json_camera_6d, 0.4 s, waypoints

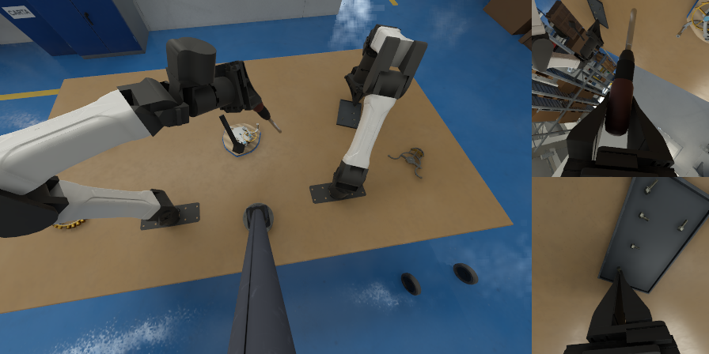R 401 -329 794, 0 40 92, -95 29 -12, 1. L -34 -206 482, 55 -52 65, -81 -18 55, 34. Camera 621, 0 -39 -92
{"right": {"position": [0.401, -0.329, 0.794], "rotation": [0.314, 0.870, -0.380, -0.949, 0.289, -0.123], "gripper": 0.001}, "left": {"position": [-0.034, -0.206, 0.482], "rotation": [0.170, 0.832, 0.528, -0.815, -0.183, 0.550], "gripper": 0.034}}

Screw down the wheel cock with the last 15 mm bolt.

{"right": {"position": [0.384, -0.330, 0.776], "rotation": [0.251, 0.885, -0.393, -0.967, 0.215, -0.134], "gripper": 0.000}, "left": {"position": [-0.034, -0.206, 0.482], "rotation": [0.170, 0.831, 0.529, -0.814, -0.184, 0.551], "gripper": 0.024}}
